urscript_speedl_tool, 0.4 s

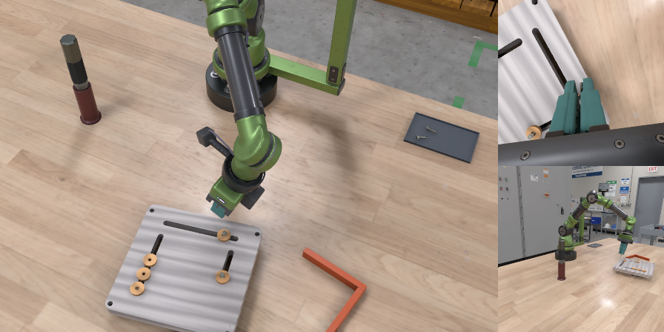R -44 858 611, -28 94 18, 54 0 84, 8. Camera 957, 0 77 64, 100 -1 0

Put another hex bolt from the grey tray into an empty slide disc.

speedl(in_tool([0.074, -0.133, 0.006, -0.04, -0.68, 0.23]), a=5)
rq_move(255)
